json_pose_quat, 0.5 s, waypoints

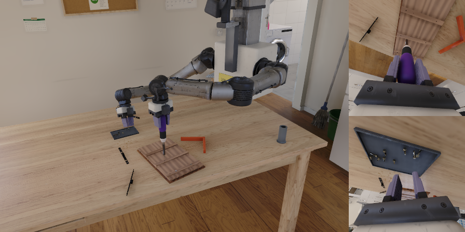R 603 -312 54, 13 38 -91, -96 -19 -21, 28. L 627 84 224, 1 0 -100, -100 -2 -1, 35. Base. Camera 1201 984 763, -52 -73 -43, -80 60 -4
{"right": {"position": [0.603, -0.312, 0.054], "rotation": [0.194, -0.767, 0.608, 0.070], "gripper": 0.028}, "left": {"position": [0.627, 0.084, 0.224], "rotation": [0.003, -0.714, 0.700, -0.001], "gripper": 0.035}, "base": [0.000, 0.000, 0.000]}

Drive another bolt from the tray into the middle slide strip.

{"right": {"position": [0.612, -0.341, 0.045], "rotation": [0.180, -0.696, 0.670, 0.188]}, "left": {"position": [0.627, 0.084, 0.225], "rotation": [0.002, -0.714, 0.700, -0.002], "gripper": 0.001}}
